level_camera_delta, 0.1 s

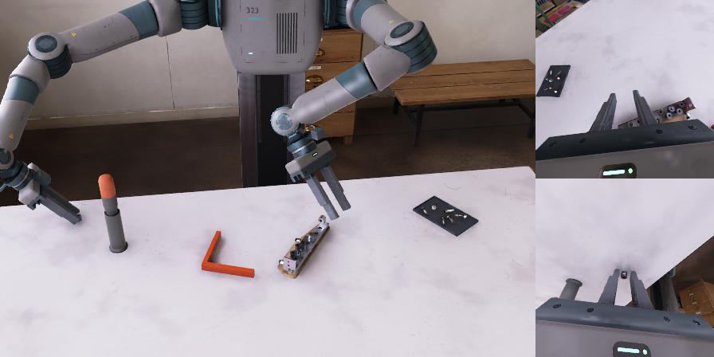R -535 1013 1291, 55 82 18, -30 0 95, 26. L 172 922 1189, 50 75 -44, -66 0 -75, 40. Base. Camera 1032, 0 57 82, 100 1 0

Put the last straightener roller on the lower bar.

R499504500500500500500 L568500536518512517500 B500500500
